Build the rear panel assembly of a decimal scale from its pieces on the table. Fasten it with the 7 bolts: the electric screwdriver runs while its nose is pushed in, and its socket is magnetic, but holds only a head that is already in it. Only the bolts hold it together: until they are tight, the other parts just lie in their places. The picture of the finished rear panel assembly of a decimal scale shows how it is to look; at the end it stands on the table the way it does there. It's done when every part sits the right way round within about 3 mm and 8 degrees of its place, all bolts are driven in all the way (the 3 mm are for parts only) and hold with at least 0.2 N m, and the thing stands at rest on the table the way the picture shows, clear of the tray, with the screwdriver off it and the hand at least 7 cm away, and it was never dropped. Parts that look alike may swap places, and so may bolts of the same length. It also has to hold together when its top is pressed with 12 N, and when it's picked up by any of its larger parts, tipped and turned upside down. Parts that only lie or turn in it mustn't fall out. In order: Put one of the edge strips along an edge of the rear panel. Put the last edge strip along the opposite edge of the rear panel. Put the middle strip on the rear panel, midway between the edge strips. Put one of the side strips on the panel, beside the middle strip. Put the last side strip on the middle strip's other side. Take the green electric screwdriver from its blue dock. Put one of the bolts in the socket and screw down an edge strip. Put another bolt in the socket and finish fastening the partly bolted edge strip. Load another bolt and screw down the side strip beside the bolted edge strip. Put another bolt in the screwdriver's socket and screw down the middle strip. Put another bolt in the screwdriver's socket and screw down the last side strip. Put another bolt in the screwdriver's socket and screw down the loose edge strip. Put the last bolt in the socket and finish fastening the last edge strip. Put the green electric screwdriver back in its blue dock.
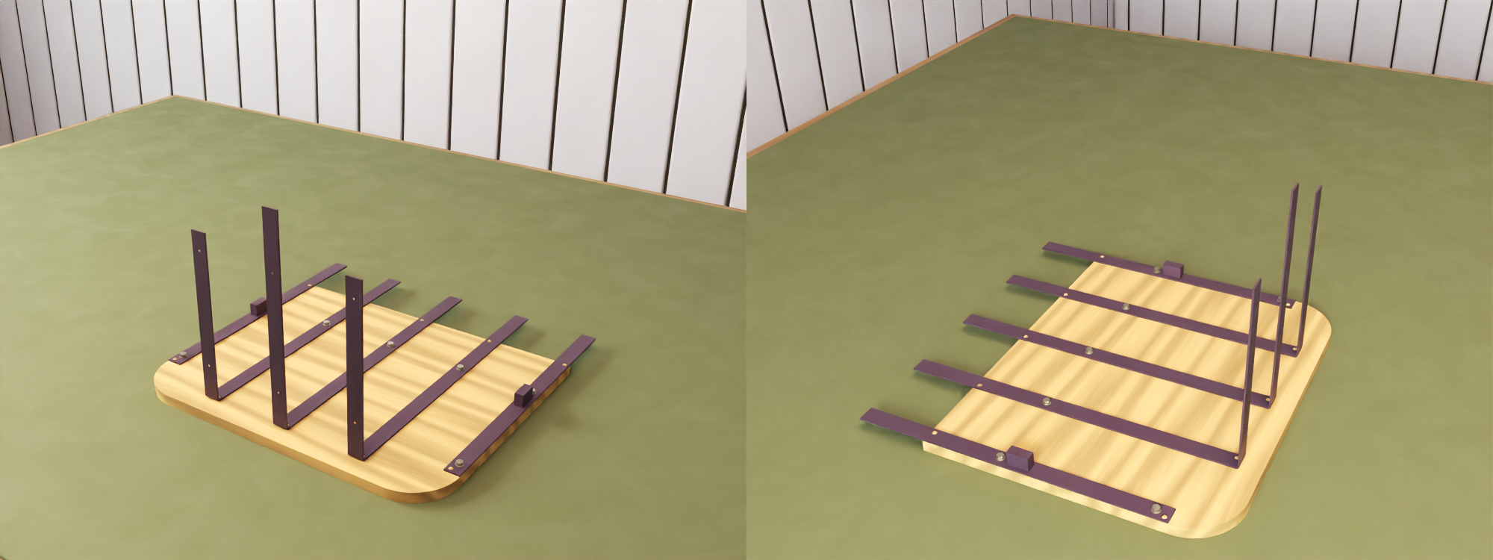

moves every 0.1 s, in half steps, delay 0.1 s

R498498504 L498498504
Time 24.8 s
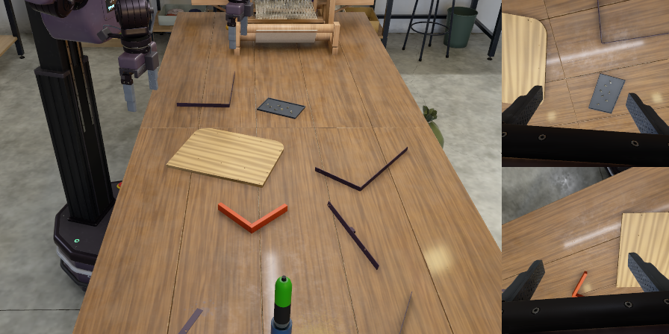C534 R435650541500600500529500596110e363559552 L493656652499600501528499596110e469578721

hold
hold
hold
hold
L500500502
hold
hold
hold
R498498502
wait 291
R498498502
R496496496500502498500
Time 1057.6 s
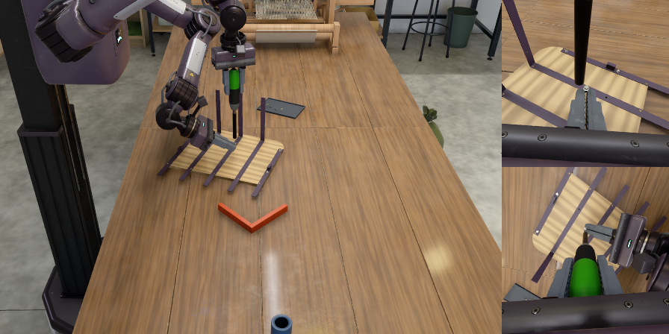C534 R490666580500600500405500468030e465564517 L490710578586551504505500400002e464642648

R501506492
hold
hold
hold
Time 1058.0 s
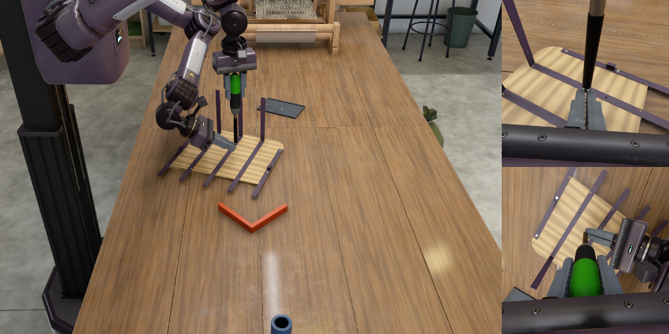C534 R491668579500600500405500468030e466564516 L490710578586551504505500400002e464642648

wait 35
R498498500
R498500500
R498504500
R498504500500514500500
R498500500500530500500
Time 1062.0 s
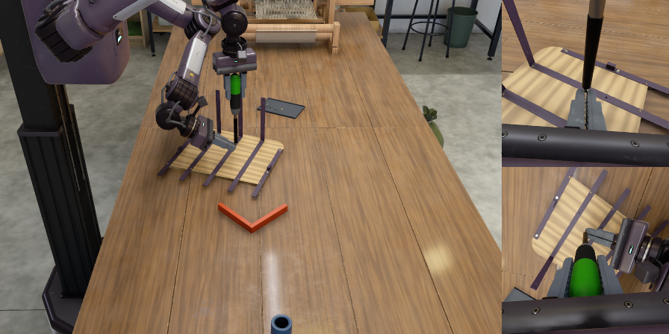C534 R491668579500600500405500470030e466565516 L490710578586551504505500400002e464642648

R498500500500536500500
R498500500500536500500
R496498500500538500500
R496500500500538500500
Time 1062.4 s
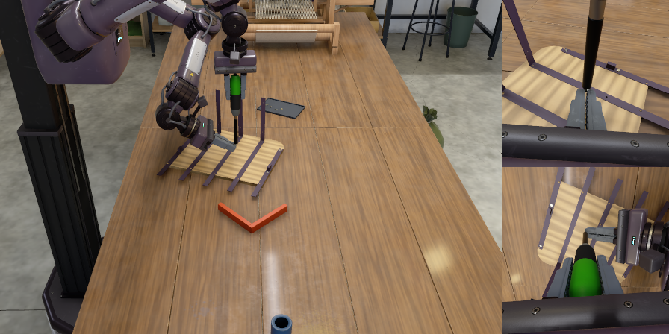C534 R491668579500600500400500497030e467568515 L490710578586552504505500400002e464642648

R496500500500536500500e504508496
R498498500500536500500
R498498500500538500500
R498498500500538500500
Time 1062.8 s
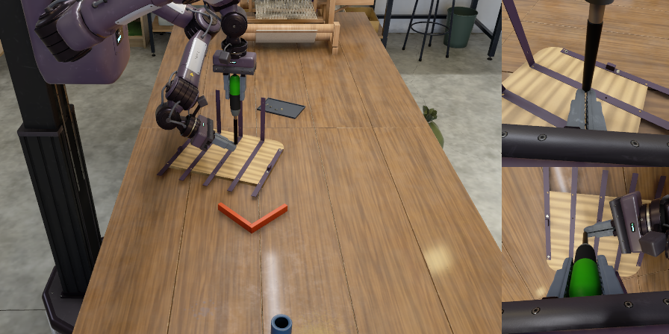C534 R491669579500600500403500526030e468570514 L490710578586551504505500400001e464642647

R498498500500536500500
R498496500500536500500e502506498
R498496498500538500500
R498496500500538500500
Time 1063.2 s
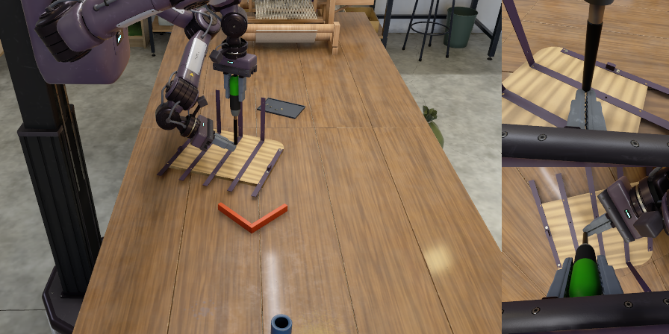C534 R491669578500600500415500552030e469572513 L490710578586551504505500400002e464642647

R498498500500536500500
R498498500500532500500
R498496500500508500500
R498496500500480498500
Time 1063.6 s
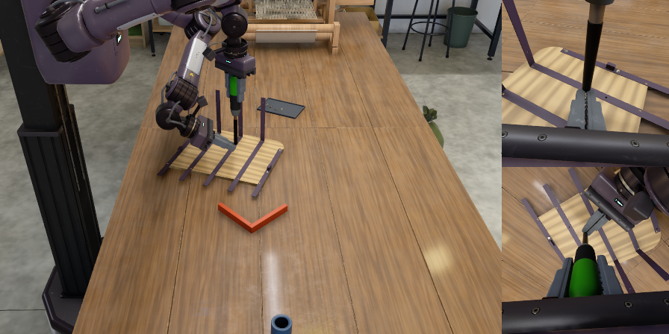C534 R491669578500600500430500571030e470573512 L490710578586551504505500400001e464642647

R498496500500480498500
hold
R498498500500498500500
hold
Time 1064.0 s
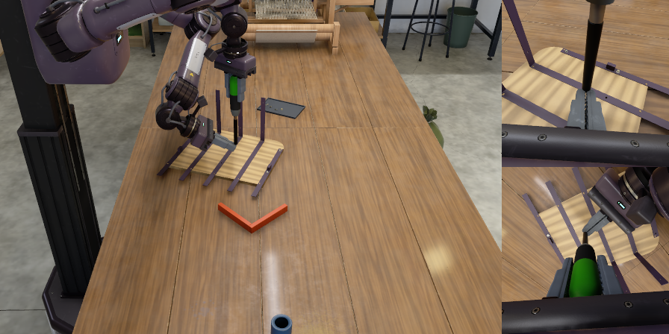C534 R491669578500600500423500564030e470573512 L490710578586551504505500400001e464642647

hold
hold
hold
hold
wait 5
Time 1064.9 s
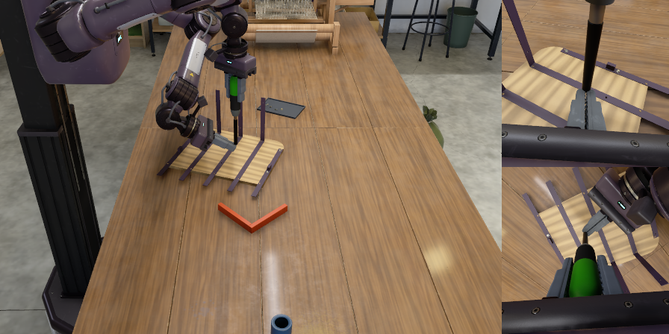C534 R491669578500600500422500563030e470573512 L490710578586551504505500400001e464642647

hold
hold
hold
hold
hold
R498496500
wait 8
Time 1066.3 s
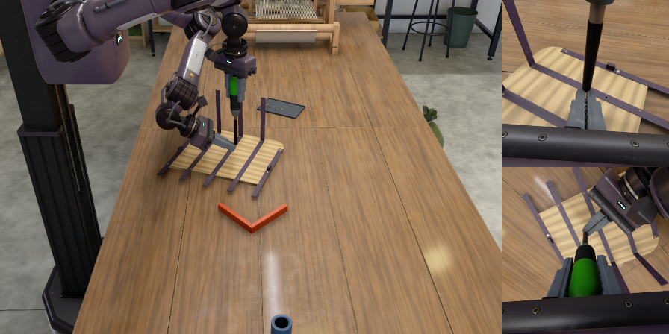C534 R491669578500600500422500563030e469573512 L490710578586551504505500400001e464642647

hold
hold
L498500500500500500514
L498500500500500500508
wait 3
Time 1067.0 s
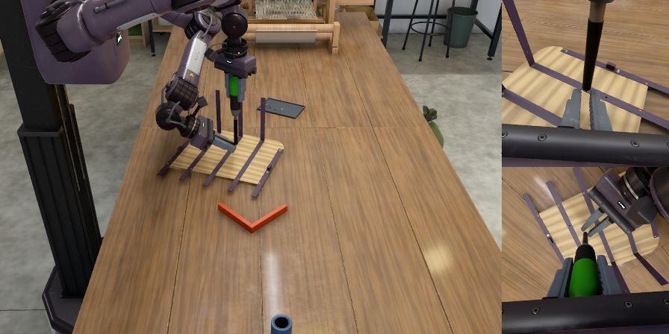C534 R491669578500600500422500563030e469573512 L490710578586551504505500400008e464642647

hold
hold
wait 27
L498506500500500502500
L500520500502500504500
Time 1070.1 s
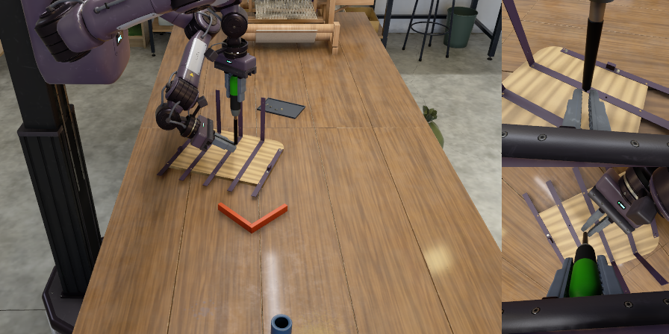C534 R491669578500600500422500563030e469573512 L490711578585552504505500400008e464642647

R503498494e498494502 L506530501501500510492
R512498483 L512532501498500518500
R517498476500496500500 L510530501498500518500
R519500474500488500500 L504524500
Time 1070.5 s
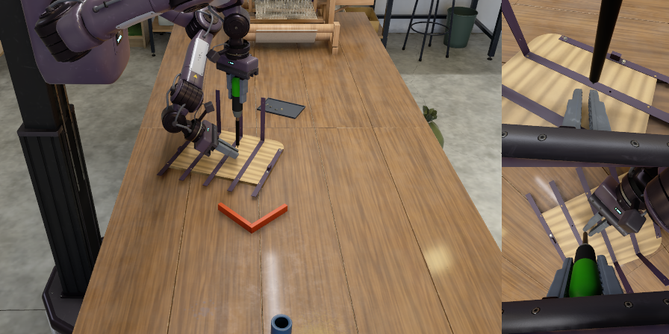C534 R493669575500600500422499562030e469572511 L492718579579561504505500400000e465640646

R514504480500478498500 L498516500
R507506489500470498500
R503506494498466500500 L496502502
R502506496498466500500
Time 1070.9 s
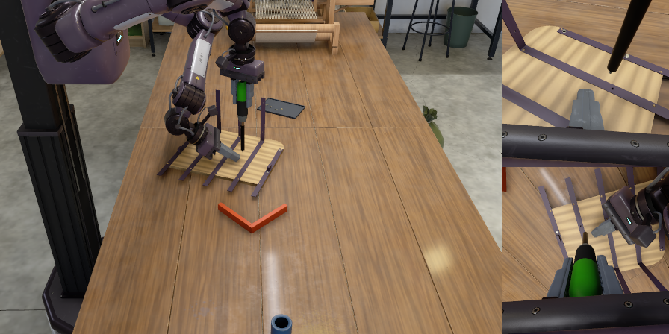C534 R496671572500600500410500544030e469572510 L492720578579561504505500400000e466639645

R502508496500466500500
R502510496500466500500 L498502500502500502500
R503510494500468500500e499494508
R501510494500468500500
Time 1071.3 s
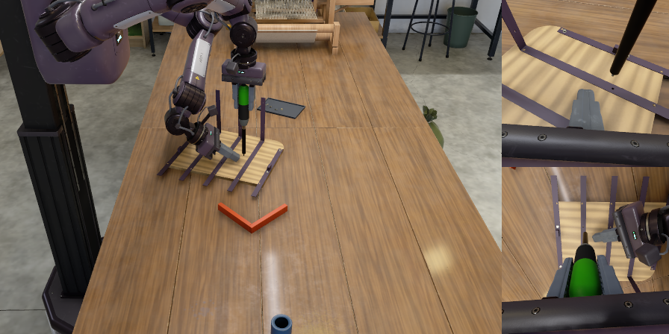C534 R497673571500600500402500520030e468571511 L492720578579561505505501400000e466640645

R498512496500474500500
R498520500
R500518500500498500500
hold
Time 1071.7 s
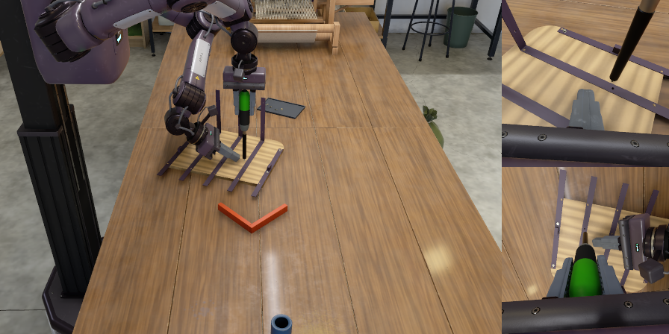C534 R497678571499600500400499508030e469573512 L492720579579561505505501400000e466640645

hold
hold
hold
hold
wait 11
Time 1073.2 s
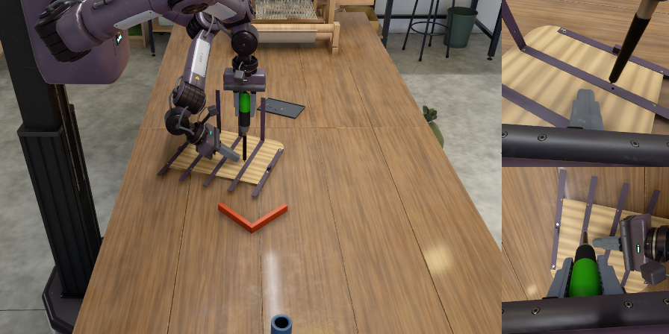C534 R497678571499600500400499508030e469573512 L492720578579561505505501400000e466640645

hold
hold
hold
hold
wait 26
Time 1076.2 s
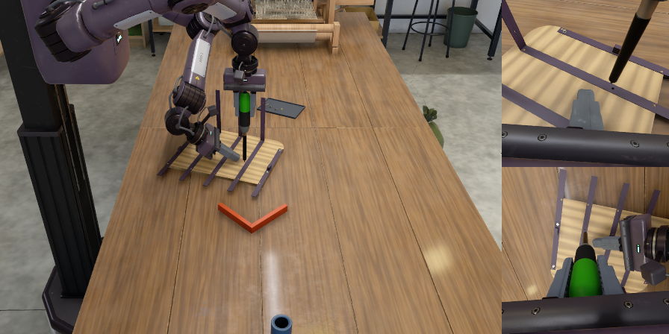C534 R497678571499600500400499508030e469573512 L492720578579561505505501400000e466640645

hold
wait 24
R498498500
R498502498
R498506496
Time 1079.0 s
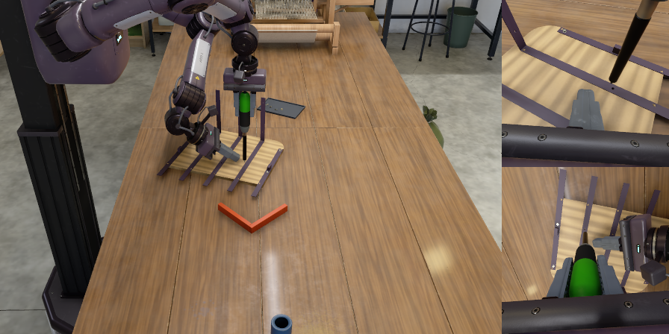C534 R497678570499600500400499508030e469573511 L492720579579561505505501400000e466640645

R499508494
R499508494
R496506496
R496504498
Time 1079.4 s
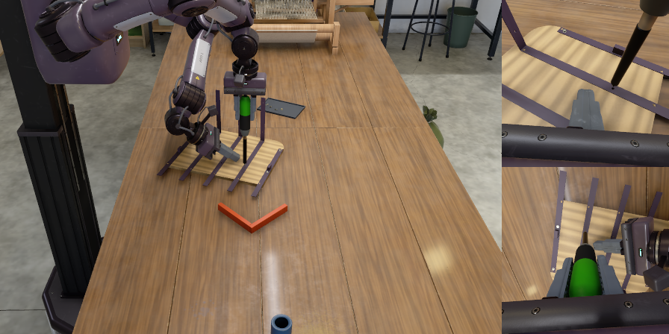C534 R497680569499600500400499508030e470574511 L492720578579561505505501400000e466640645

R498504500
R498504500
R498504500
R498502500
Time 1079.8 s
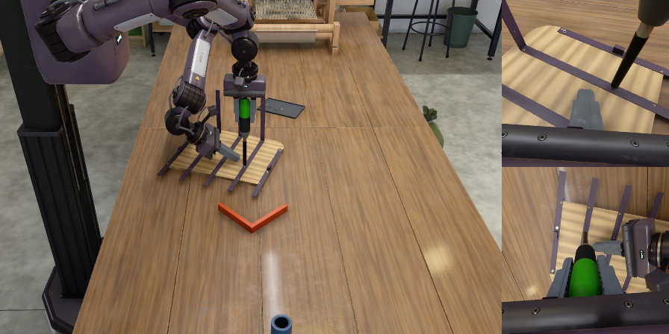C534 R497682569499600500400499508030e470575511 L492720578579561505505501400000e466640645

R498502500
R500500500
R500500500
hold
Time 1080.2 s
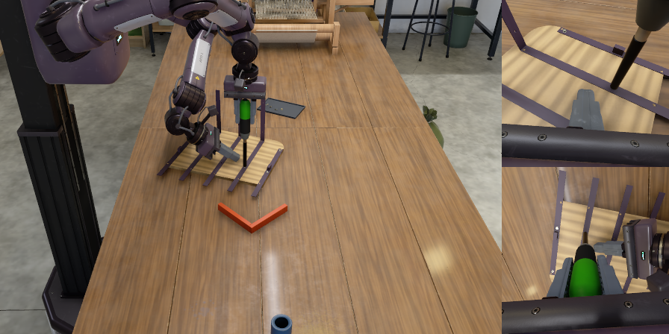C534 R498682569499600500400499508030e470575511 L492720578579561505505501400000e466640645

R498498502500498498500
hold
R498498502
R496498502
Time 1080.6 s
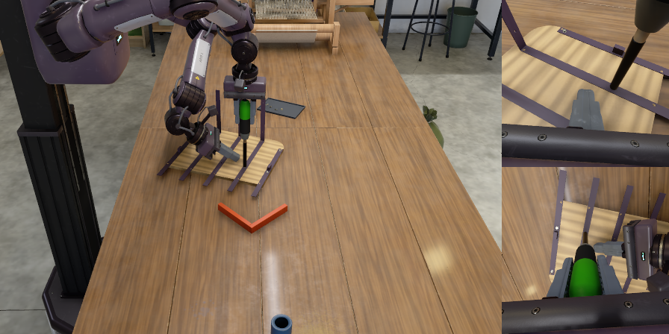C534 R497683569500600500400500507030e470575511 L492720578579561505505501400000e466640645

hold
R498498500
R498500498
R498500498
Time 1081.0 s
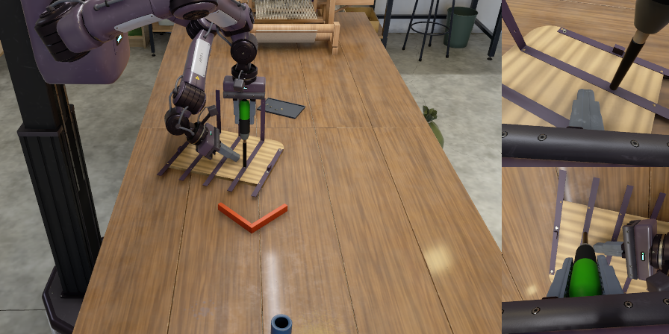C534 R497683569500600500400500507030e470575511 L492720578579561505505501400000e466640645

R500500498
hold
R500500500
hold
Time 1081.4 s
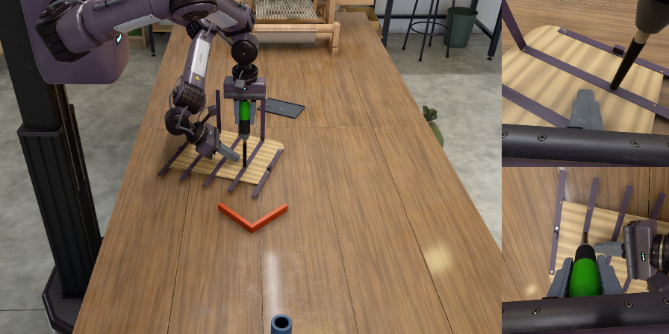C534 R497683569499600500400499507030e470576511 L492720579579561505505501400000e466640645

R498502502
hold
hold
hold
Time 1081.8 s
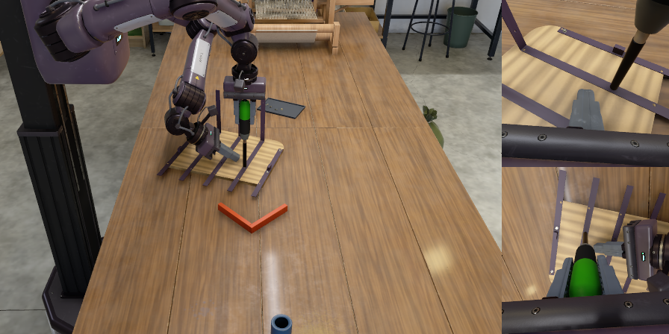C534 R497683569500600500400500507030e470576511 L492720579579561505505501400000e466640645

hold
hold
hold
R498504500
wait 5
R498504500
hold
hold
R498504502
hold
hold
R498504500
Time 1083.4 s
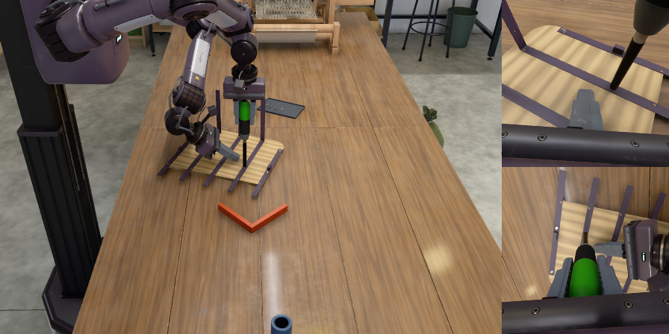C534 R497683569500600500400500507030e470576511 L492720579579561505505501400000e466640645

hold
hold
R498506500
hold
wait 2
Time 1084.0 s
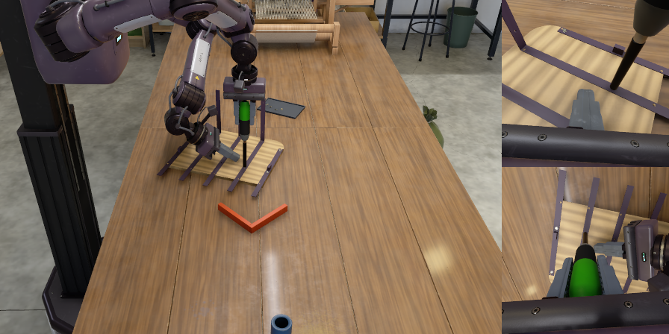C534 R497683569500600500400500507030e470576511 L492720579579561505505501400000e466640645

hold
hold
R498506500
hold
